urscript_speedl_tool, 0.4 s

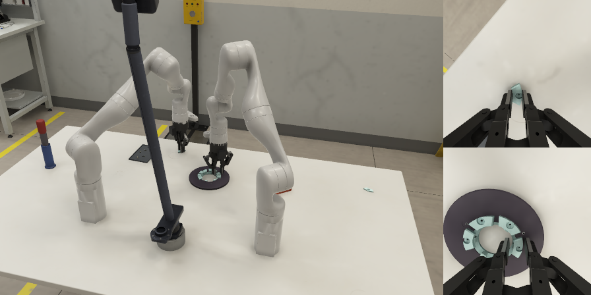R 1 953 1485, 0 100 0, 94 0 35, 26. L -177 961 1694, 0 100 0, 56 0 -83, 16. Camera 991, 1 49 87, 100 -2 0

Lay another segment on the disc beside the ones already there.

speedl(in_tool([-0.025, 0.047, -0.115, 0.00, 0.00, -0.12]), a=5) # right
rq_move(153) # right
speedl(in_tool([0.000, 0.053, -0.105, 0.00, 0.00, -0.04]), a=5) # left
rq_move(227) # left
